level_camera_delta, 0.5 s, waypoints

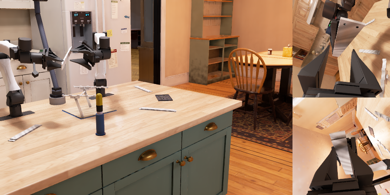R -420 234 1567, 97 9 22, -16 94 30, 30. L -388 206 1679, -79 6 -61, -16 94 31, 55. Camera 548, 0 25 97, 100 0 0

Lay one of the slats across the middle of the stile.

R500500500500500500490 L492500493499500500501
